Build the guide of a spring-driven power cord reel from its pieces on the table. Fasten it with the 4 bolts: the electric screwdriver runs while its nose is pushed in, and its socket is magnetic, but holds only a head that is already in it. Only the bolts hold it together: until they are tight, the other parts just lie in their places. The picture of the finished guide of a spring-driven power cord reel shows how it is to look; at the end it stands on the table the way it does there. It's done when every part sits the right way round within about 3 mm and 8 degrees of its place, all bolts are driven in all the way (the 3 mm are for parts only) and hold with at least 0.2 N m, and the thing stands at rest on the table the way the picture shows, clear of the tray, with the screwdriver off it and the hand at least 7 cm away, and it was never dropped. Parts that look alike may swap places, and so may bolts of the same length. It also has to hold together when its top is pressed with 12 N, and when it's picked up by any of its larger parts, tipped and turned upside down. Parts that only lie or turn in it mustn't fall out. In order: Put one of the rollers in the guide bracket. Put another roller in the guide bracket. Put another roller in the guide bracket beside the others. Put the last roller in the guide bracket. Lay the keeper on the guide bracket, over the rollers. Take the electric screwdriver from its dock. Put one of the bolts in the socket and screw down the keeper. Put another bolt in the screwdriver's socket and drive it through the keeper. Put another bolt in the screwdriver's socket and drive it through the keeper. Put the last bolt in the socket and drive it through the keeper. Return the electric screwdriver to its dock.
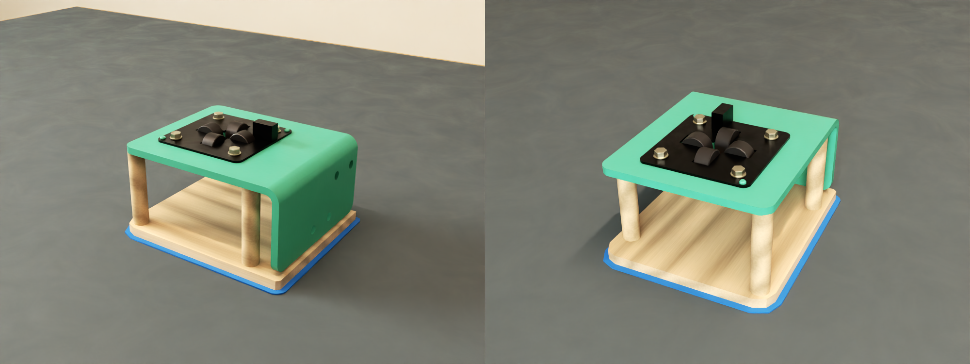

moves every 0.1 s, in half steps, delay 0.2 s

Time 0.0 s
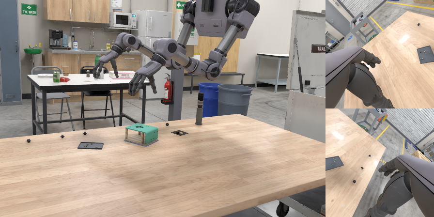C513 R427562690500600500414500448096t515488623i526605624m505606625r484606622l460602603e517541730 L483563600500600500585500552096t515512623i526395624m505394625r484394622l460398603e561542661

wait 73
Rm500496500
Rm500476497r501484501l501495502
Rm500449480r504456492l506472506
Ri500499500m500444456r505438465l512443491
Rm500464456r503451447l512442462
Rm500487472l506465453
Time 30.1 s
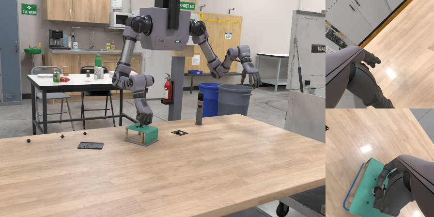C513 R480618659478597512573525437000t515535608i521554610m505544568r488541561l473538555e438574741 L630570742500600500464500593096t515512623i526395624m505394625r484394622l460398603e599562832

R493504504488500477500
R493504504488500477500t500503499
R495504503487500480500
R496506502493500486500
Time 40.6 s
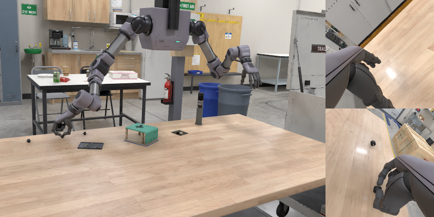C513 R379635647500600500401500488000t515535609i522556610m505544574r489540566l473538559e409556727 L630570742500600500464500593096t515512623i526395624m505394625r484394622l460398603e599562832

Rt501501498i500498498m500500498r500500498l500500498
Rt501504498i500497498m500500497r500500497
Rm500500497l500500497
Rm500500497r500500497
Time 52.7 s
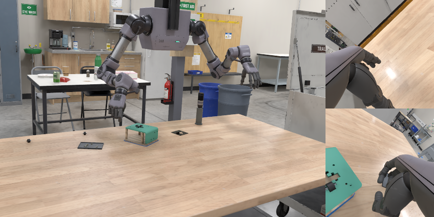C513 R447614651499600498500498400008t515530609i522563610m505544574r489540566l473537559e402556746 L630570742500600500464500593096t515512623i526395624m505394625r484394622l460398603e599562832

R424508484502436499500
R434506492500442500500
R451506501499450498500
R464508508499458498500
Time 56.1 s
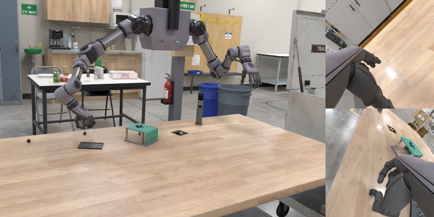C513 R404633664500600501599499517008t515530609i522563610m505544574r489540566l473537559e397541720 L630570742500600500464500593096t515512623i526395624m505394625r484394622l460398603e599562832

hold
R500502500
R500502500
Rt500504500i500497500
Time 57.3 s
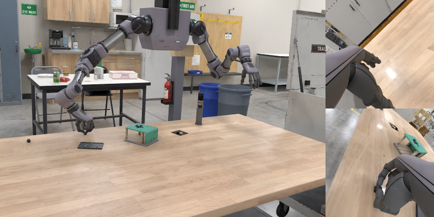C513 R404636664500600501598500517000t515534609i522556610m505544574r489540566l473537559e398542720 L630570742500600500464500593096t515512623i526395624m505394625r484394622l460398603e599562832

Ri500498500m500500497r500500497l500500497
Rt500503500m500500497r500501498l500500498
Rr500501498
Rl500501499
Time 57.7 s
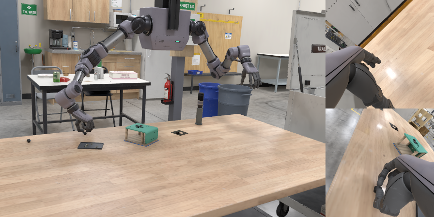C513 R404636664500600501598500517000t515536608i522555609m505544571r489540563l473538557e398542720 L630570742500600500464500593096t515512623i526395624m505394625r484394622l460398603e599562832

Rm500500499
hold
hold
hold
Rt500502500
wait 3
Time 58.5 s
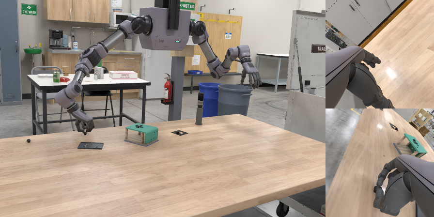C513 R404635664500600501598500517000t515536608i522556610m505544568r489541561l473539555e398542720 L630570742500600500464500593096t515512623i526395624m505394625r484394622l460398603e599562832

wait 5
R501500502i500497498
R501498502
R501496502t500502499
R500492500i500498499
R502484499
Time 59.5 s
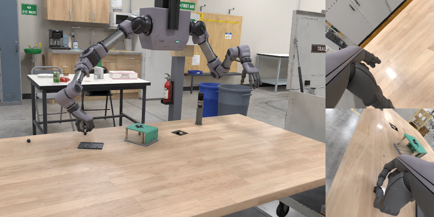C513 R405635664500600501599500517000t515536609i522555609m505544568r489541561l473539555e397541721 L630570742500600500464500593096t515512623i526395624m505394625r484394622l460398603e599562832

R510470497498504501500
R520460496499508503500
R537450494498514505500i500497499
R558444490498520505500
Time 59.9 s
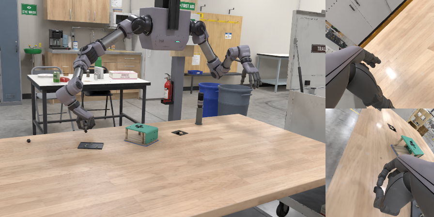C513 R407629664498600500599502514000t515536608i522555609m505544568r489541561l473539555e391535723 L630570742500600500464500593096t515512623i526395624m505394625r484394622l460398603e599562832

R574442490498524505500
R583446490498528505500t500503499
R589458489499532507500
R591472488500532509500
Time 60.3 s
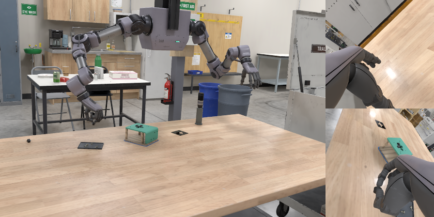C513 R421617661493600499600507497000t515536608i522555610m505544568r489541561l473539555e383518721 L630570742500600500464500593096t515512623i526395624m505394625r484394622l460398603e599562832

R599484486500534509500
R603494482498536508500
R605498481498536510500
R605500481499536512500
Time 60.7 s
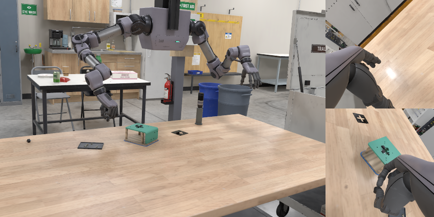C513 R441613658486599502595514473000t514536609i522555610m505544568r489541561l473539555e387530726 L630570742500600500464500593096t515512623i526395624m505394625r484394622l460398603e599562832

R605504481501536511500
R603508482501536511500
R588510487503532510500
R575510492503528510500t501502499
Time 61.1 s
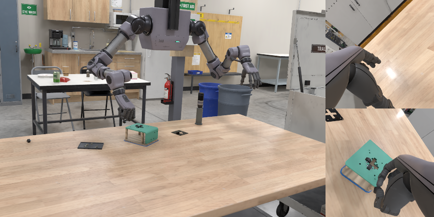C513 R462613655481598507584520449000t514536608i522555610m505544568r489541561l473539555e412561733 L630570742500600500464500593096t515512623i526395624m505394625r484394622l460398603e599562832

R554508494502518508500
R535506497503512505500
R515502499
hold
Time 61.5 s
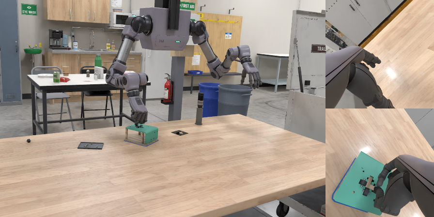C513 R475615653478597513574525437000t515536609i522555610m505544568r489541561l473539555e434571734 L630570742500600500464500593096t515512623i526395624m505394625r484394622l460398603e599562832

hold
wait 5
R500502500
R500504500498502501500
R500506500498504501500
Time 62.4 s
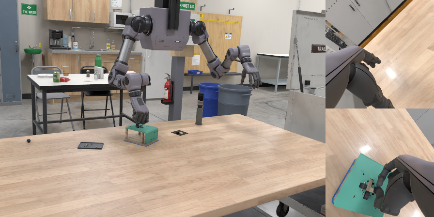C513 R475615653477596513573526437000t515536609i522555610m505544568r489541561l473539555e435571734 L630570742500600500464500593096t515512623i526395624m505394625r484394622l460398603e599562832

R500508500
R499508498
R501506497
R502506499499500498500
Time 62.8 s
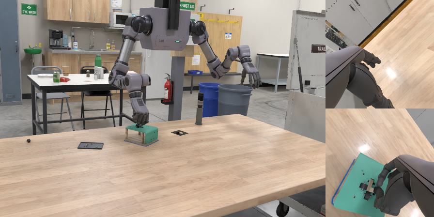C513 R475616653477596513572526435000t515536609i522555610m505544568r489541561l473539555e436572734 L630570742500600500464500593096t515512623i526395624m505394625r484394622l460398603e599562832

R503506501
R500506500497500495500
R498504501494500489500
R495504503492500484500
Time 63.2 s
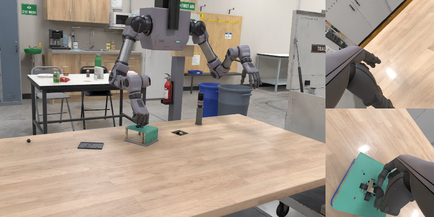C513 R476618653478597512572524435000t515536609i522555610m505544568r489541561l473539555e435572735 L630570742500600500464500593096t515512623i526395624m505394625r484394622l460398603e599562832

R495504503487500480500
R495502503486500478500
R494502506489500479500
R495504503491500482500
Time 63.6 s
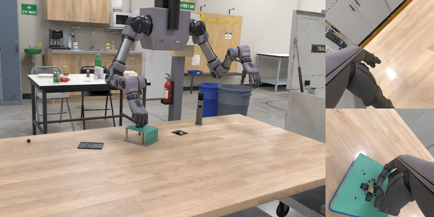C513 R475619653490599505574511434000t515536609i522554610m505544568r489541561l473539555e426569739 L630570742500600500464500593096t515512623i526395624m505394625r484394622l460398603e599562832

R496506502494500489500
R498508501
R500508500
R500506500
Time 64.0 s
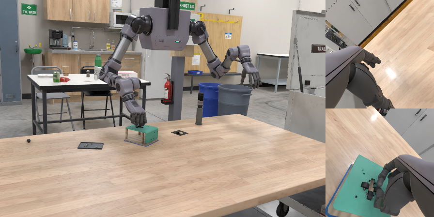C513 R475619653500600499575499434000t515536609i522554610m505544568r489541561l473539555e420567741 L630570742500600500464500593096t515512623i526395624m505394625r484394622l460398603e599562832

hold
hold
hold
hold
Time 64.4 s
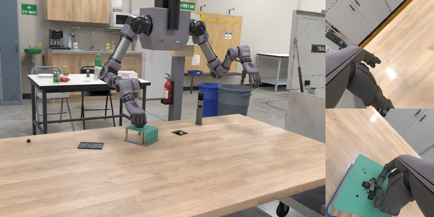C513 R475620653500600499575499434000t515536608i522555610m505544568r489541561l473539555e420568741 L630570742500600500464500593096t515512623i526395624m505394625r484394622l460398603e599562832

hold
Rt501501499i500499499
Rt500501500i500499500
Rt500499500i500501500
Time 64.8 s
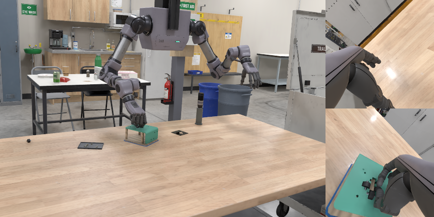C513 R475620653500600499575499434000t515536608i522555610m505544568r489541561l473539555e420568741 L630570742500600500464500593096t515512623i526395624m505394625r484394622l460398603e599562832

hold
Rt500498500i500502500
Rt500498500i500502500
Rt500497500i500504500m500500501r500500501l500500501
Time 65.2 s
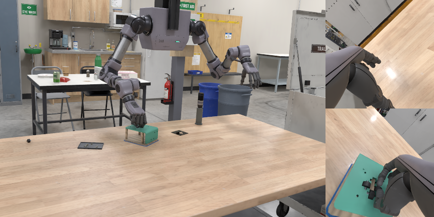C513 R475620653500600499575499434000t515535608i522556610m505544568r489541561l473539555e421568741 L630570742500600500464500593096t515512623i526395624m505394625r484394622l460398603e599562832

Rt500499500m500500503r500499503l500499502
Rm500500505r500499504l500499503
Rl500499503
R500498500m500500503r500500502
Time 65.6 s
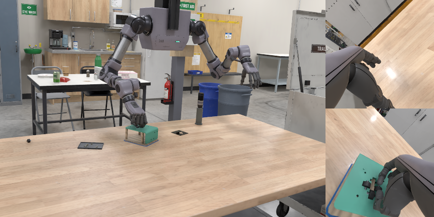C513 R475620653500600499575499434003t515533608i522559610m505544571r489540564l473538557e421568741 L630570742500600500464500593096t515512623i526395624m505394625r484394622l460398603e599562832

R500494500t501500500
R500484500t500497500i500503500r500500501
R502470499
R502460499t500497500i500503500
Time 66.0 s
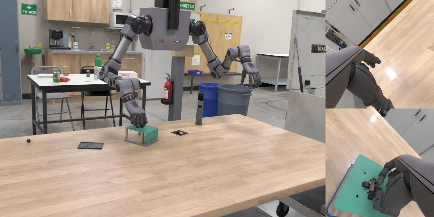C513 R475619654500600499575499434004t515533608i522560610m505543574r489540566l473537559e420567741 L630570742500600500464500593096t515512623i526395624m505394625r484394622l460398603e599562832

R500460500
R500472500
R500486500
hold
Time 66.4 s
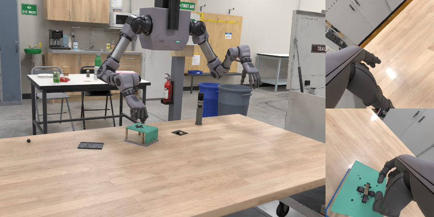C513 R475611653500600499575499434008t515530608i522563610m505543574r489540566l473537559e416565739 L630570742500600500464500593096t515512623i526395624m505394625r484394622l460398603e599562832

hold
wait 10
R495502498
R483504493500496500500
R465508489500490500500
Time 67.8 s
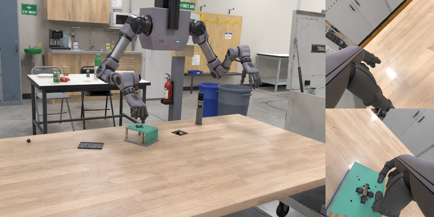C513 R475611653500600499575499434008t515530608i522563610m505543574r489540566l473537559e416565739 L630570742500600500464500593096t515512623i526395624m505394625r484394622l460398603e599562832

R442512485500486500500
R423518482500482500500
R410518475500478500500
R400520469500474500500
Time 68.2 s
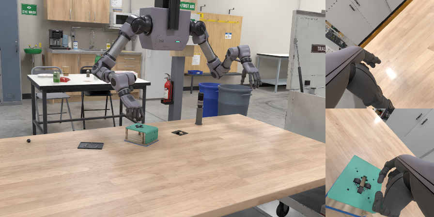C513 R466613651500600499580500440008t515530608i522563610m505544574r489540566l473537559e404555734 L630570742500600500464500593096t515512623i526395624m505394625r484394622l460398603e599562832

R395522468500474500500
R396522469500476500500
R407520470500478500500
R428516475500482500500
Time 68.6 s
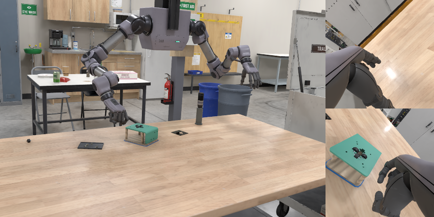C513 R444618645500600500590500456008t515530608i522563610m505544574r489540566l473537559e396542725 L630570742500600500464500593096t515512623i526395624m505394625r484394622l460398603e599562832

R450512483500486500500
R470506491500492500500
R486502496501496502500
hold
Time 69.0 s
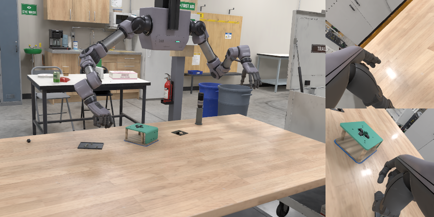C513 R430621640500600499594500467008t515530608i522563610m505544574r489540566l473537559e398541719 L630570742500600500464500593096t515512623i526395624m505394625r484394622l460398603e599562832

hold
hold
hold
B501497498
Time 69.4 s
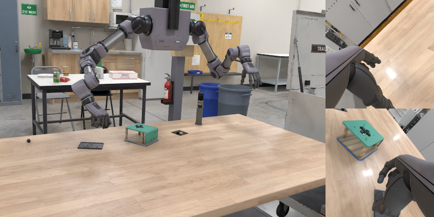C513 R429621640500600500595500468008t515530608i522563610m505544574r489540566l473537559e398541719 L630570742500600500464500593096t515512623i526395624m505394625r484394622l460398603e599562832

B504488492
B508476484
B512463476
R494496494 B514453469
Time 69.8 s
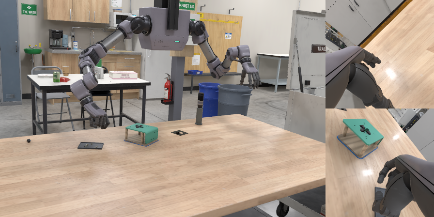C513 R423622639500600500594500466008t515530608i522563610m505544574r489540566l473537559e393541718 L626570736500600500466500594096t515512623i526395624m505394625r484394622l460398603e596562826

B516445464
B518440461
B518439461
B517441461
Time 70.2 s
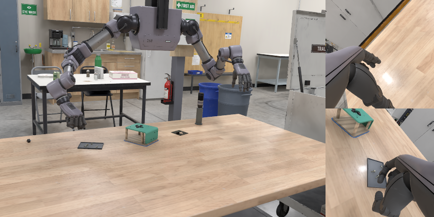C513 R391621630499600500590501457008t515530608i522563610m505544574r489540566l473537559e370541712 L603570706500600500476500597096t515512623i526395624m505394625r484394622l460398603e583562799

B516445464
B515452469
B511464476
B508475483
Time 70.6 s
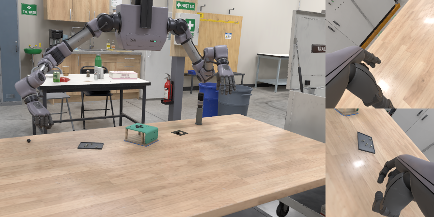C513 R356621624499600500585501447008t515530608i522563610m505544574r489540566l473537559e345541709 L575571677500600500487500599096t515512623i526395624m505394625r484394622l460398603e566562772

B504488491
hold
hold
hold
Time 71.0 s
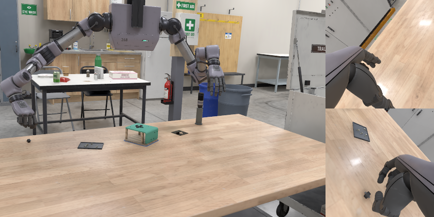C513 R346621624500600500583500444008t515530608i522563610m505544574r489540566l473537559e337541708 L567570669500600500490500599096t515512623i526395624m505394625r484394622l460398603e560562764

hold
hold
hold
hold
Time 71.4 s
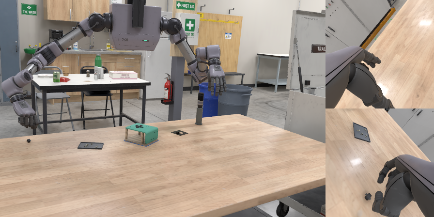C513 R347621624499600500583501445008t515530608i522563610m505544574r489540566l473537559e337541708 L567570670500600500490500599096t515512623i526395624m505394625r484394622l460398603e561562765

hold
hold
hold
hold
hold
